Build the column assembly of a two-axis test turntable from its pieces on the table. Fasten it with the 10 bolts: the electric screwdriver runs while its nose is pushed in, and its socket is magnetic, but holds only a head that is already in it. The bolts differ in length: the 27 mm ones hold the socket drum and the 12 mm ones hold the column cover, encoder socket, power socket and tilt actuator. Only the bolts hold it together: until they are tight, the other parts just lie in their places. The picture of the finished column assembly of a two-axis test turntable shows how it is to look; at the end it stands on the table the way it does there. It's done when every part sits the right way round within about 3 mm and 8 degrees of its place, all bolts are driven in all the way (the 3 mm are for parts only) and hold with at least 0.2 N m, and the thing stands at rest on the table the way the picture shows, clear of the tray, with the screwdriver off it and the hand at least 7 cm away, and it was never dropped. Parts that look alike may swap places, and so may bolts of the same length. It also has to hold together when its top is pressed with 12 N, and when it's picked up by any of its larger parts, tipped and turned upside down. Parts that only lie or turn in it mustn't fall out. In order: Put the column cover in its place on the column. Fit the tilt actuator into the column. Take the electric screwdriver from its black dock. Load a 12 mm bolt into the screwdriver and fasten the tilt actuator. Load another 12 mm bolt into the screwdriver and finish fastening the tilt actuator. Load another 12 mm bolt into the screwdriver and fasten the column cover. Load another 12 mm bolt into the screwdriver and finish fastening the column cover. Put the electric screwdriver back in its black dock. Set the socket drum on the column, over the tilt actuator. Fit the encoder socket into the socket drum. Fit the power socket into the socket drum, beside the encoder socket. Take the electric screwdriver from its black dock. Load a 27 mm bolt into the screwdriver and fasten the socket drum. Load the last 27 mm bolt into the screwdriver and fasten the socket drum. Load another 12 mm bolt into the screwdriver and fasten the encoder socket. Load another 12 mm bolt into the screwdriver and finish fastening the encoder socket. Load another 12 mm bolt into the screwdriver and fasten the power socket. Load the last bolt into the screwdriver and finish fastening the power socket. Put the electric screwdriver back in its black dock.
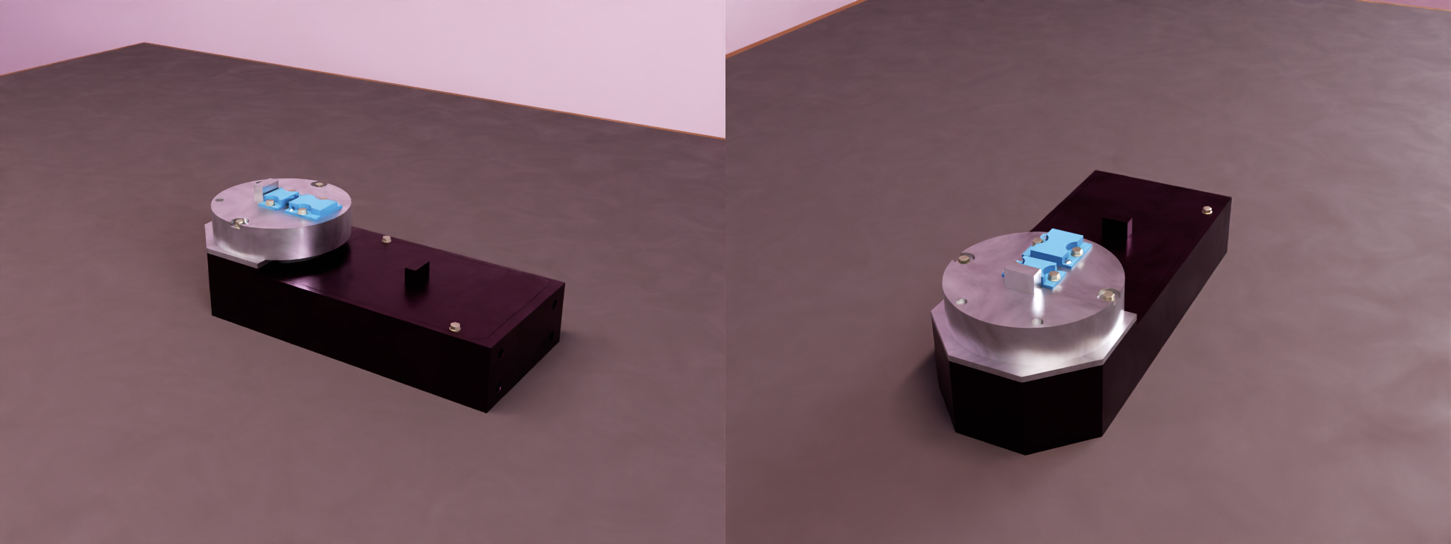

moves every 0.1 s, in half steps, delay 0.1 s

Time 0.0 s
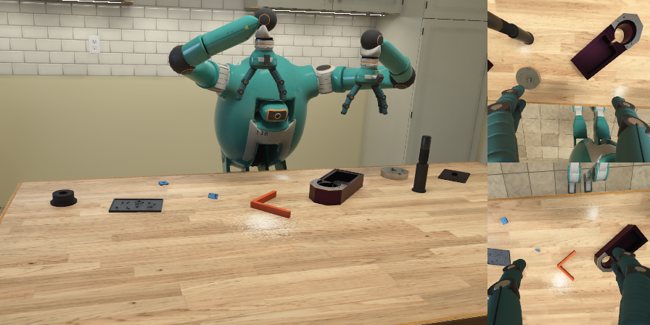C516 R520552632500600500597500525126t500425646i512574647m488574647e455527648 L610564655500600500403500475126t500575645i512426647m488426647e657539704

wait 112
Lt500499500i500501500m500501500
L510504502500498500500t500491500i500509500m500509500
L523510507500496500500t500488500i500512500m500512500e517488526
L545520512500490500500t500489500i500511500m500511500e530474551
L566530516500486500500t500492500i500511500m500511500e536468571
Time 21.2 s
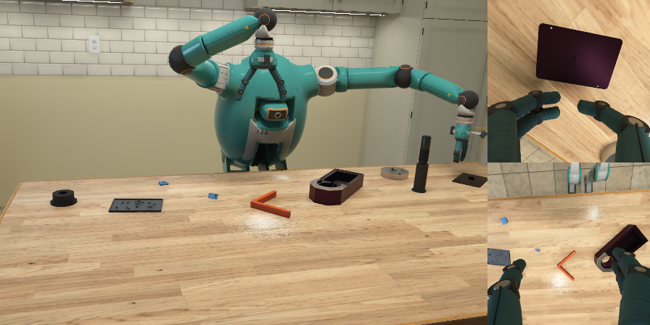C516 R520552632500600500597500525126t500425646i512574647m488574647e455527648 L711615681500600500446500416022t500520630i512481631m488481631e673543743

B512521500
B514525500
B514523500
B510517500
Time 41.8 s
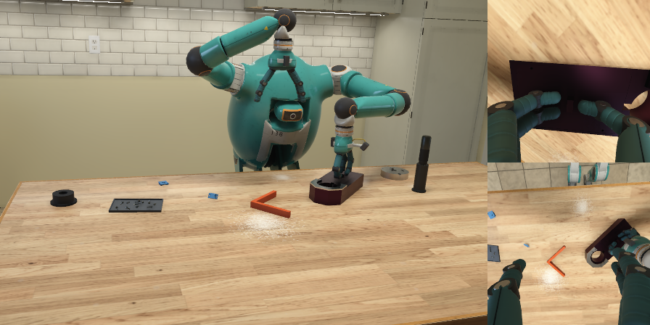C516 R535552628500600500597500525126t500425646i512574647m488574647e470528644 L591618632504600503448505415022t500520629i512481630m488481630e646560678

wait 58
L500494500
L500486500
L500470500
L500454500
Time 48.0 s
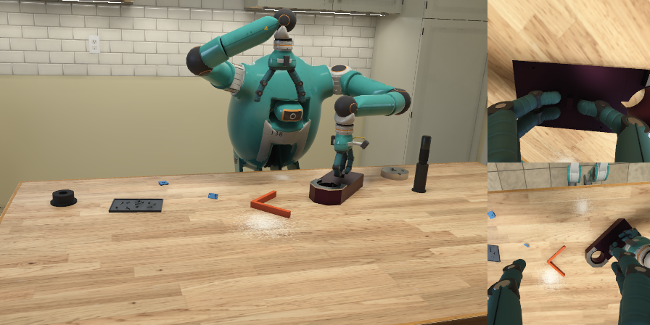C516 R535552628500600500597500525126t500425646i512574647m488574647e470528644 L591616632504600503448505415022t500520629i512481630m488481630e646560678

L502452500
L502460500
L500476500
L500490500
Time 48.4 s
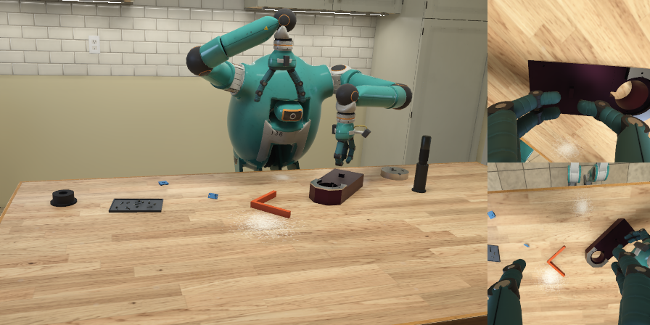C516 R535552628500600500597500525126t500425646i512574647m488574647e470528644 L591606632504600503448505415022t500520629i512481630m488481630e646555677

hold
L500500500
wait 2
B500497500
B500494500
B500492500
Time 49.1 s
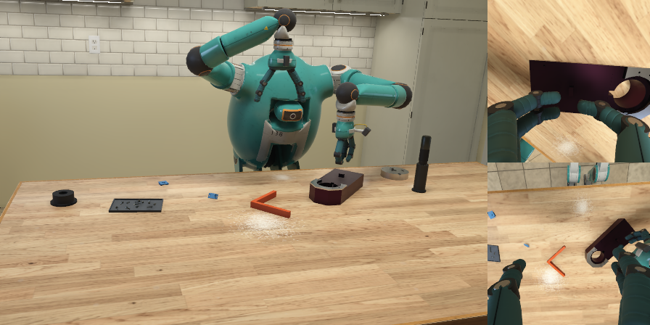C516 R535552628500600500597500525126t500425646i512574647m488574647e470528644 L591606632504600503448505415022t500520629i512481630m488481630e646554677

B500489500
B500486500
B500484500
B500481500
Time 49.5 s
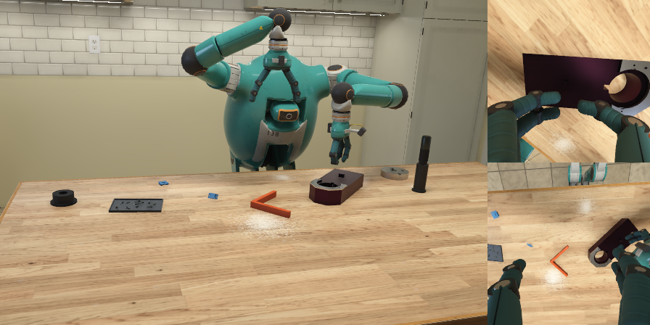C516 R530552626500600500597500525126t500425646i512574647m488574647e465528642 L586606631504600503448505415022t500520629i512481630m488481630e641554676

B500479500
B500477500
B500474500
B500472500
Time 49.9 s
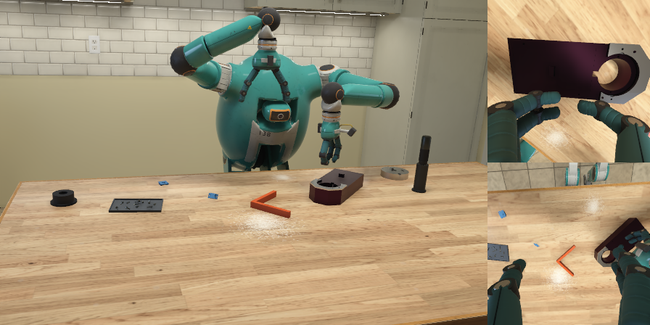C516 R521552624500600500597500525126t500425646i512574647m488574647e456528640 L577606629504600503448505415022t500520629i512481630m488481630e632554674

B500470500
B500469500
B500467500
B499465500
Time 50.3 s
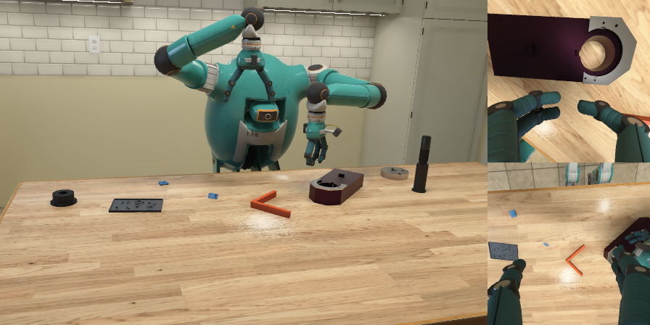C516 R508552621500600500597500525126t500425646i512574647m488574647e443528637 L564606625504600503448505415022t500520629i512481630m488481630e620554670

B499464500
B500463500
B500462501
B500462501
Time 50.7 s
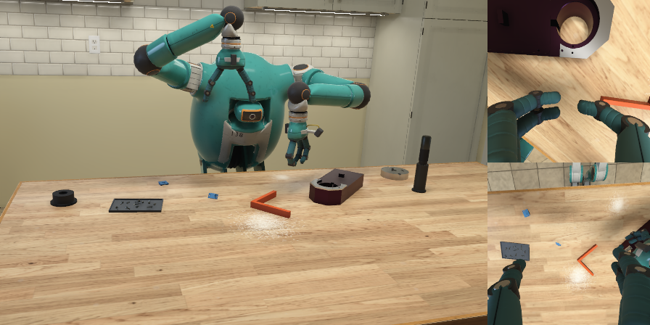C516 R493552617500600500597500525126t500425646i512574647m488574647e428528633 L549606622504600503448505415022t500520629i512481630m488481630e604554667

B500462500
B500461500
B500461500
B500461500
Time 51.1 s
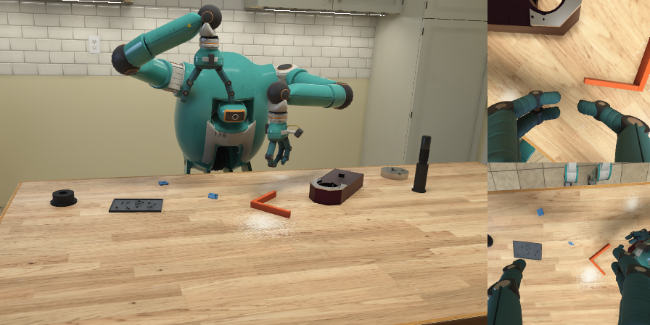C516 R476552613500600500597500525126t500425646i512574647m488574647e412528629 L533606618504600503448505414022t500520629i512481630m488481630e588554663

B500461500
B500461500
B500463500
B500464500
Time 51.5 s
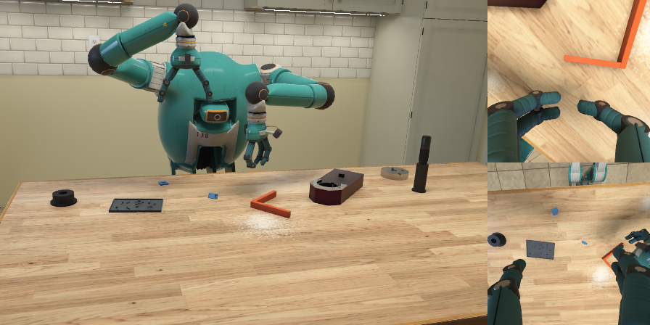C516 R460552609500600500597500525126t500425646i512574647m488574647e395528625 L516606613504600503448505414022t500520629i512481630m488481630e571554658

B500465500
B500466500
B500467500
B499469500
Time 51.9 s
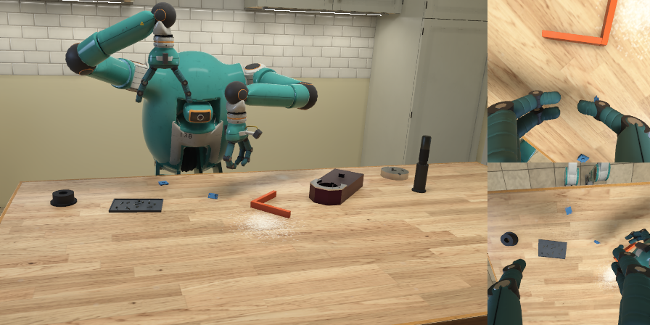C516 R444552605500600500597500525126t500425646i512574647m488574647e380528621 L501606609504600503448505414022t500520629i512481630m488481630e556554655

B499471500
B500473500
B500476500
B500478500
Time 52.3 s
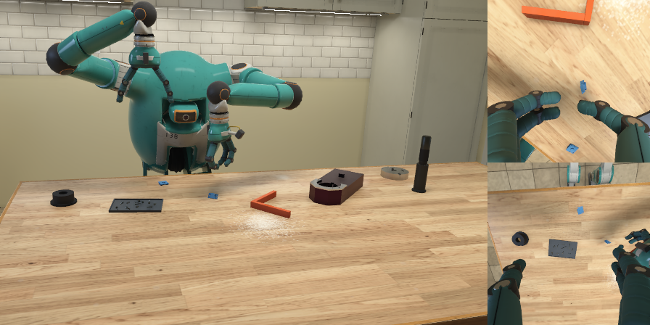C516 R432552602500600500597500525126t500425646i512574647m488574647e367528618 L488606607504600503448505414022t500520629i512481630m488481630e543554651

B500480500
B500482500
B500485500
B500488500
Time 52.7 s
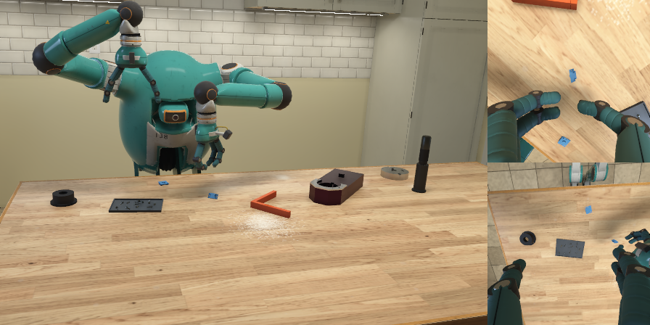C516 R423552599500600500597500525126t500425646i512574647m488574647e358528615 L479606604504600503448505414022t500520629i512481630m488481630e534554649

B500490500
B500493500
B500496500
hold
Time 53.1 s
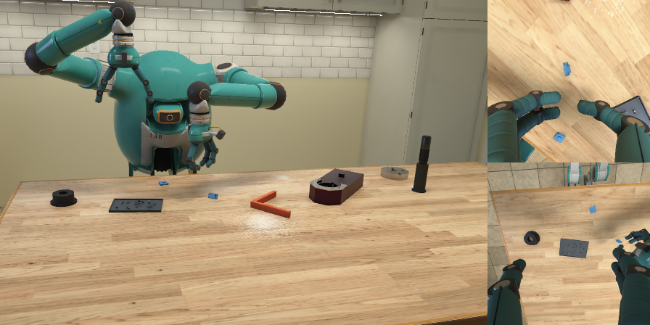C516 R418552598500600500597500525126t500425646i512574647m488574647e354528614 L475606603504600503448505414022t500520629i512481630m488481630e530554648

hold
hold
hold
hold
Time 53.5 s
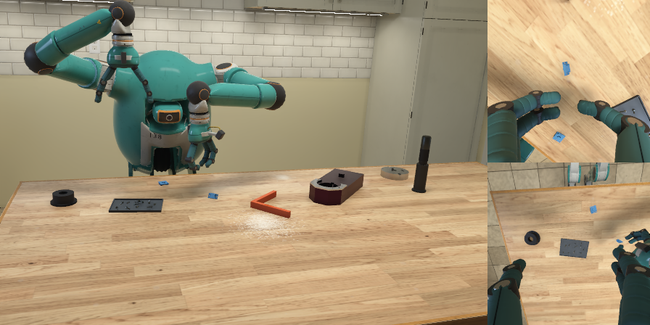C516 R418552598500600500597500525126t500425646i512574647m488574647e353528614 L474606603504600503448505414022t500520629i512481630m488481630e530554648

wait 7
R498502500 L502500500
R490512498e485496505 L515496507
R481524494e469492512 L531492517e531496519
R467542491e452488522 L551486529498500502500
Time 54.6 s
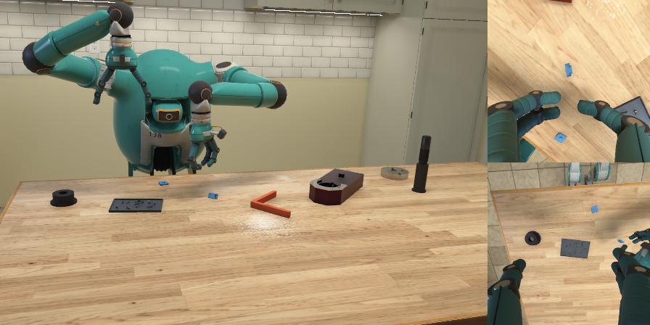C516 R417554598500600500597500525126t500425646i512574647m488574647e352528615 L477605604504600503448505414022t500520629i512481630m488481630e531553649

R454562486e441494528 L573486542500500502500e572498548
R446562484 L585470545
R440570483 L588474549500500502500
R440578483 L587482553500500502500
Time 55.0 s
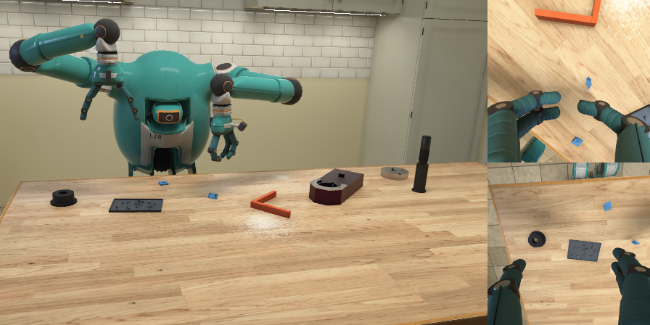C516 R406567595500600500597500525126t500425646i512574647m488574647e340527620 L493601613503600502448503414022t500520630i512481630m488481630e545551659

R442572484e449520528 L587476551500500502500
R442574484 L589476552500500502500
R440572483 L590476550500500502500e550466591
R440572483e460526526 L585476545500500502500
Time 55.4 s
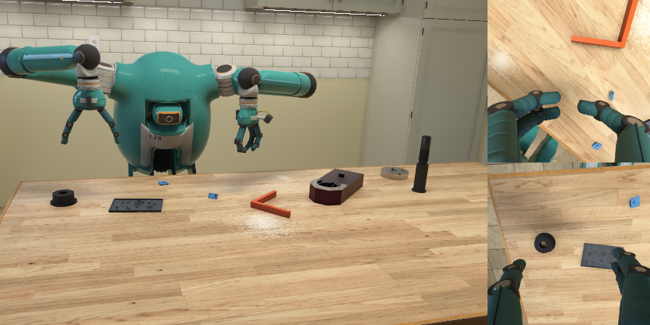C516 R393584591500600500597500525126t500425646i512574647m488574647e329533626 L513596625501600500448501414022t500520630i512481630m488481630e560548677

R442576484 L577480543
R442578484 L558486533e519474563
R447566482 L539486521500500500500
R456566486 L518498510
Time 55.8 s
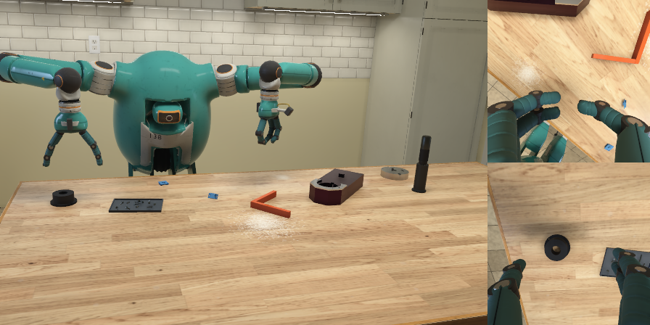C516 R380600587500600500597500525126t500425646i512574647m488574647e321537631 L528591633500600499448500414022t500520630i512481630m488481630e567541695

R469564491
R483540494
R494524499
R500512500
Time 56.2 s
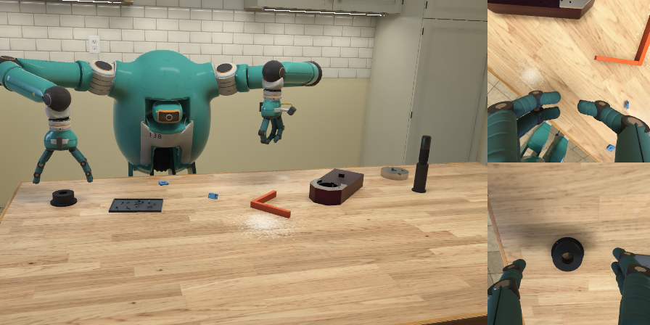C516 R374612586500600500597500525126t500425646i512574647m488574647e318540633 L529591634500600500448500414022t500520630i512481630m488481630e568539697

hold
L500500500
hold
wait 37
R500502498500504500500t500507500i500494500m500494500
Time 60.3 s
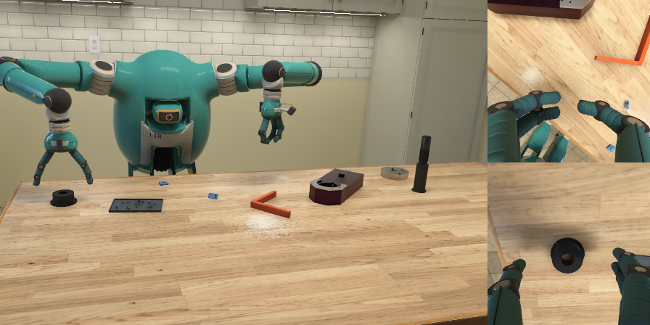C516 R375613586500600500597500525126t500425646i512574647m488574647e318541633 L529591634500600500448500414022t500520630i512481630m488481630e567539697

R499506494500518500500t500512500i500488500m500488500
R498512489500528500500t500511500i500489500m500489500
R499518485500534500500t500509499i500490499m500490499
R501524488500530500500t500507500i500489500m500489500
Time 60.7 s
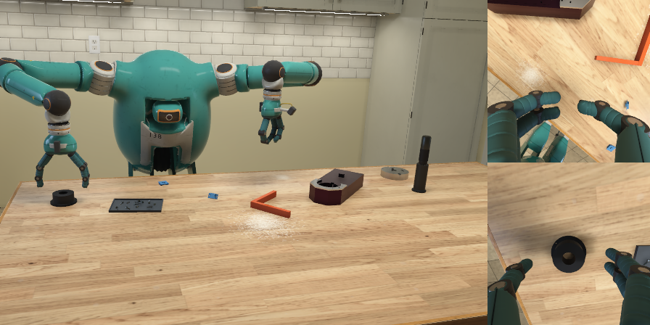C516 R374614584500600500600500510108t500437646i512562647m488562647e319542632 L529591634500600500448500414022t500520630i512481630m488481630e567539697

R499528494500516500500t500506500i500489500m500489500
R498526498500506500500t500506500i500495500m500495500
R500524500t500506500i500496500m500496500
R500520500t500498500
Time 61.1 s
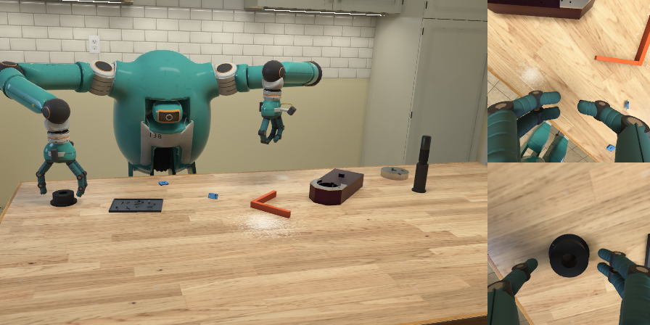C516 R374620582500600500600500498090t500445646i512552647m488552647e320544631 L529591634500600500448500414022t500520630i512481630m488481630e567539697

R500516500t500503501i500492500m500492500
R500510500t500511501i500488500m500488500
Rt500517500i500488500m500488500
Rt500501499i500505500m500505500
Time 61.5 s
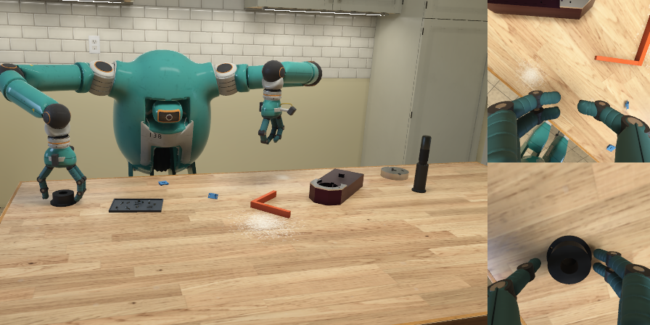C516 R374623582500600500600500498074t500452647i512543647m488543647e320546631 L529591634500600500448500414022t500520630i512481630m488481630e567539697

Rt500499499i500496500m500496500
Rt500505499i500488500m500488500
Rt500510499i500489499m500489499
Rt500511500
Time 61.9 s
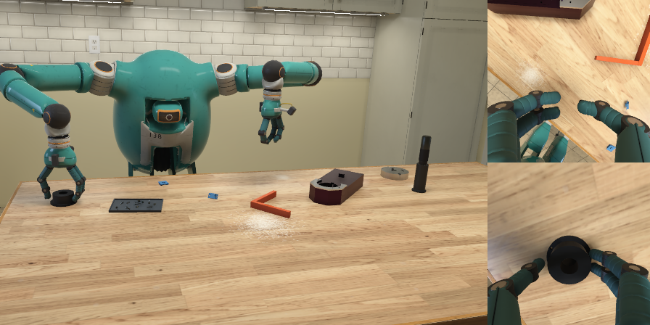C516 R374623582500600500600500498061t500457646i512536647m488536647e320546631 L529591634500600500448500414022t500520630i512481630m488481630e567539697

Rt500504500
Rt500504499i500495499m500495499
Rt500509498i500489498m500489498
Rt500514498i500486498m500486498
Rt500514498i500488498m500488498
Rt500517497i500487498m500487498
Ri500488498m500488498
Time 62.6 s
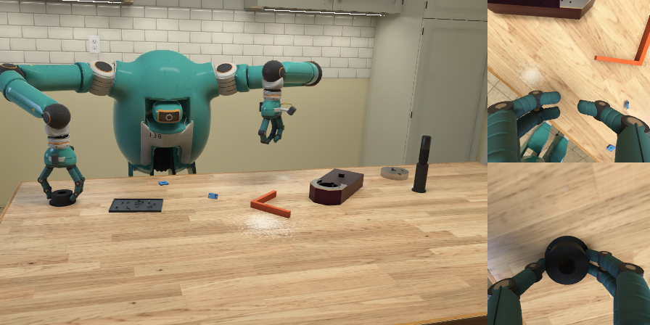C516 R374623582500600500600500498052t500461645i512531646m488531646e320546631 L529591634500600500448500414022t500520630i512481630m488481630e567539697

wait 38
Lt500501500i500499500m500499500
R500494500 L497498497499492504500t500509500i500490500m500490500
R500484500 L493496494498482510500t500516504i500482507m500482507
R508470502499496496500 L486492491498466520500t500518511i500480515m500480515
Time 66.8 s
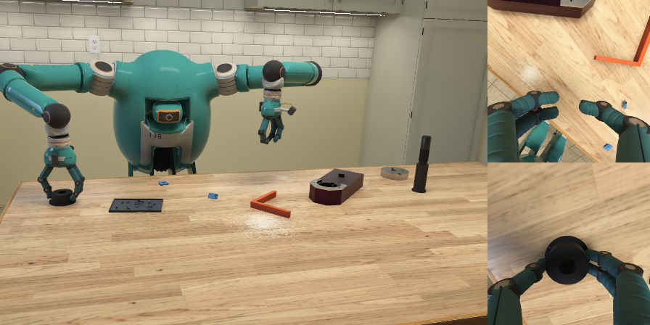C516 R374622582500600500600500498052t500462645i512531646m488531646e320546631 L528591633498600500452499412031t500525630i512477631m488477631e568539697

R520458504500488490500 L476488487498448528500t500526515i500477514m500477514
R537450508502476480500 L471484482503434535500t500522511i500484508m500484508
R558452515505462468500 L469482481506430540500i500486503m500487503
R574452518501452457500 L468484479511430543500i500492501m500492501
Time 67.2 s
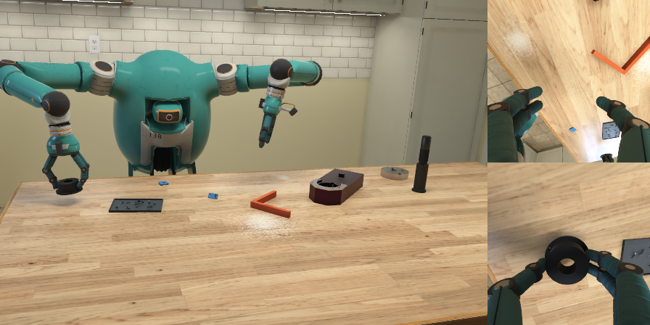C516 R381613584512599502599488512052t500462645i512531646m488531646e319543632 L522588630476597495493493400084t500553645i512451646m488451646e568539699

R582452518498448451500 L467484481515432544500
R584452518492446449500 L467484481519434545500
R586454520489448446500 L468484479525436546500
R586454520485452446500e503516497 L468484479531440547500
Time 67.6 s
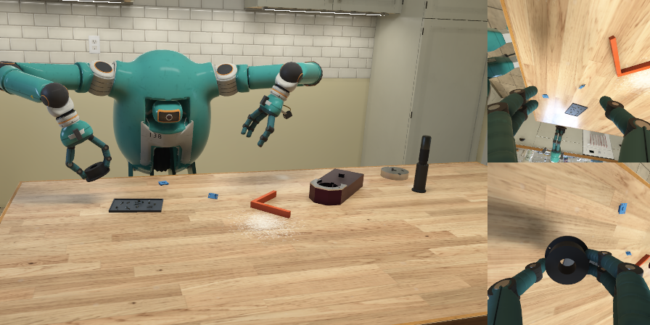C516 R400602588545589510576457549052t500462645i512531646m488531647e318544633 L514584625450585487544512411093t500556645i512445647m488445646e569540703

R584454518479454444500 L465484480535444548500
R586454518475456444500 L465484480539446549500
R588458519473462445500 L467486481542450550500
R588456519467466442500e515552487 L466486478546454553500
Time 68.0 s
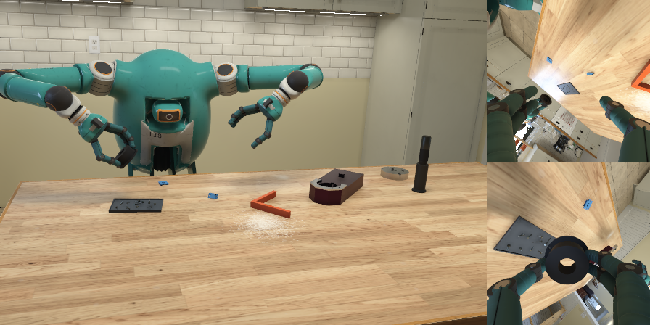C516 R420591593573566518532444576052t500462645i512531646m488531647e320550631 L506580621428567482563554445094t500556645i512445647m488445646e569542703

R586456520465470441500 L465486480548458553500e499514494
R586456520464474441500 L465484480550464552500
R588454521460478438500 L466482478552468552500
R585466522461484443500e549614492 L463492480556474553500
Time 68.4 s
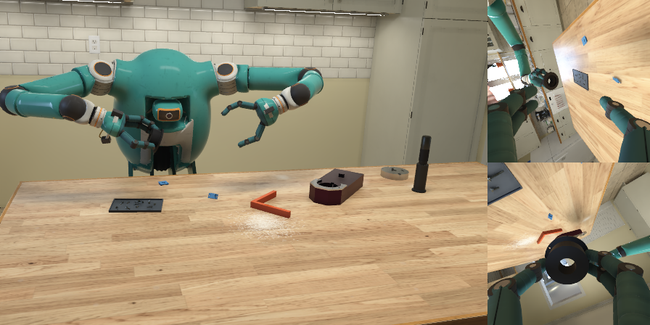C516 R440580597591534522491462592052t500462645i512531646m488531646e325562628 L498576616412542478544589490094t500556645i512445647m488445646e569545701

R583458522461490443500e568628498 L464486478558478555500
R566466518467494452500e570612507 L463486480558482553500
R545474510477498466500e557576510 L463484480553488550500
R525488505487500483500 L461492481543492540500
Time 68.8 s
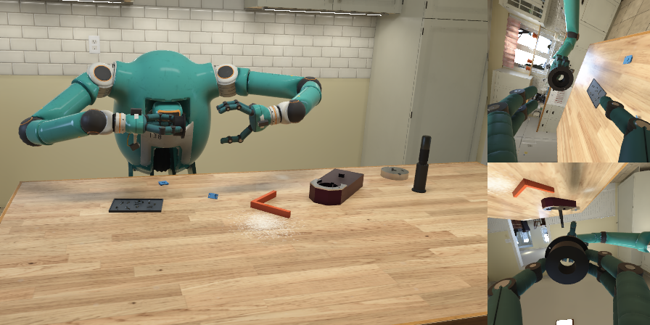C516 R456571601597504524476495597052t500462645i512531646m488531646e338587628 L490572611404514475504593536094t500556645i512445647m488445646e568554697

R510498502495500493500 L459496483529496527500e489522475
L456496486515498516500
L453498488
L455500490
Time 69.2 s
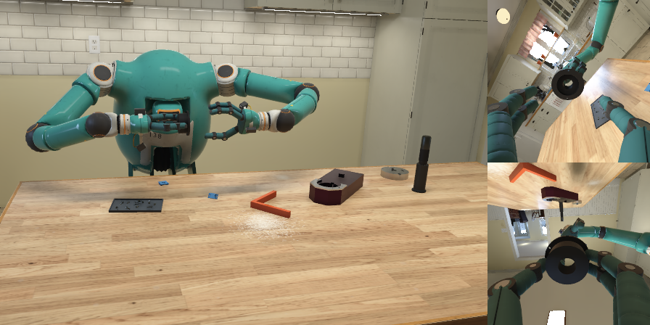C516 R458571602597499524476500597052t500462645i512531646m488531646e343592629 L480571608403501474486583554094t500556645i512445647m488445646e566559692

L457500491
L465502491500500500500
L477500493
L488500497
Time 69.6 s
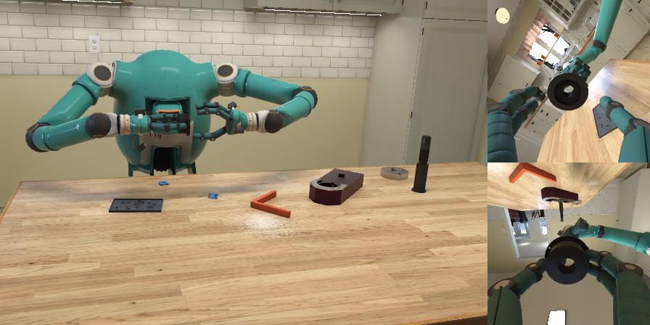C516 R458571602597499524476500597052t500462645i512531646m488531646e343592629 L472571605403501474486583553094t500556645i512445647m488445646e563562686

L494500499
L498500500
hold
hold
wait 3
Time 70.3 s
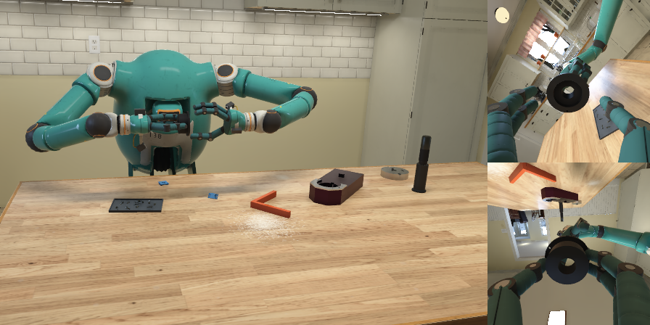C516 R458571602597499524476500597052t500462645i512531646m488531646e343592629 L471571605403501474486583553094t500556645i512445647m488445646e563562685

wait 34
L498500500
L489500496
L479500493
L477500493
L480500496
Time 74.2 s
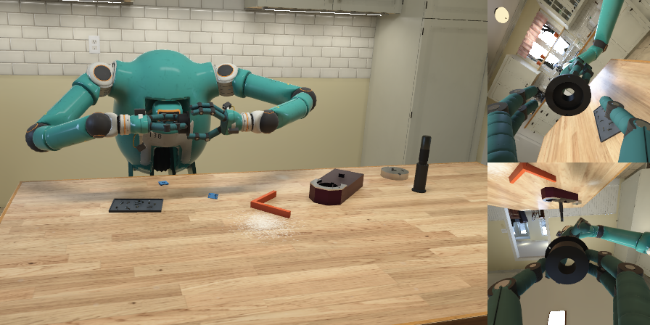C516 R458571602597499524476500597052t500462645i512531646m488531646e343592629 L468571604403501474486583553094t500556645i512445647m488445646e562562684

L486500497
L490500498
hold
L498500500
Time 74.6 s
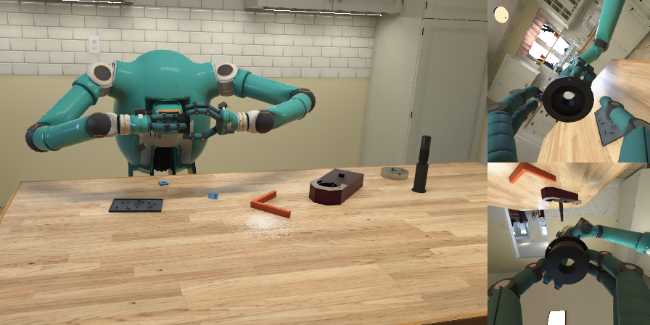C516 R458571602597499524476500597052t500462645i512531646m488531646e343592629 L465571603403501474486583553094t500556645i512445647m488445646e561563682

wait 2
Lt500494500i500504500m500504500
Lt500486496i500512498m500512498
Li500512497m500512497
Li500513492m500513492
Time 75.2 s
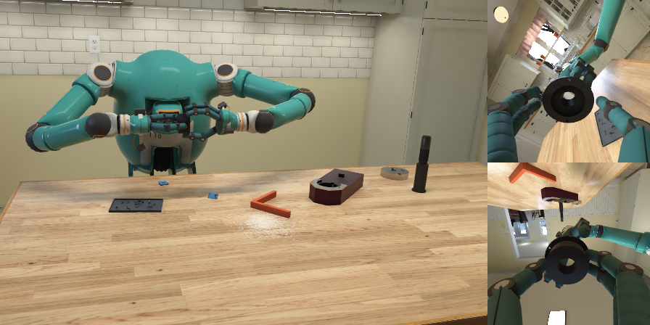C516 R458571602597499524476500597052t500462645i512531646m488531646e343592629 L465571603403501474486583553077t500547644i512452646m488452645e561563682

Lt500496497
Lt500493497i500502501m500502501
L502502500t500487497i500503504m500504504
Lt500483497i500508504m500508504
